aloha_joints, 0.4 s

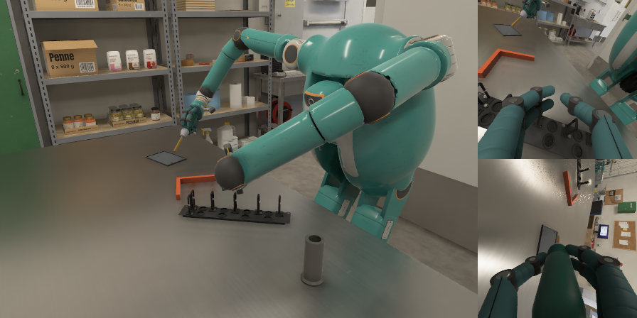R joints 24 105 -78 77 37 65 37, 344 -577 863, 68 56 -48, 35 33 88, 26, tips 0 -22 145, 12 19 146, -12 22 146. L joints 93 38 -105 65 -9 69 168, 438 -8 864, -52 -71 -47, -85 48 23, 8, tips 0 13 146, 12 -12 147, -12 -13 147. Torso joints 460. Base. Camera 889 732 1259, -48 -80 -36, -85 52 -2
[1.629, 0.657, -1.829, 1.140, -0.157, 1.202, 2.932, 0.06, 0.000, 0.013, 0.146, 0.012, -0.012, 0.147, -0.012, -0.013, 0.147, 0.414, 1.826, -1.356, 1.343, 0.648, 1.133, 0.643, 0.20, 0.000, -0.022, 0.145, 0.012, 0.019, 0.146, -0.012, 0.022, 0.146, 0.460, 0.000, 0.000, 0.000]

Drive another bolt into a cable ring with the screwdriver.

[1.631, 0.655, -1.838, 1.139, -0.149, 1.201, 2.926, 0.07, 0.000, 0.013, 0.146, 0.012, -0.012, 0.147, -0.012, -0.012, 0.147, 0.394, 1.717, -1.411, 1.227, 0.714, 1.242, 0.603, 0.09, 0.000, 0.004, 0.134, 0.012, -0.001, 0.138, -0.012, -0.001, 0.137, 0.461, 0.000, 0.000, 0.000]
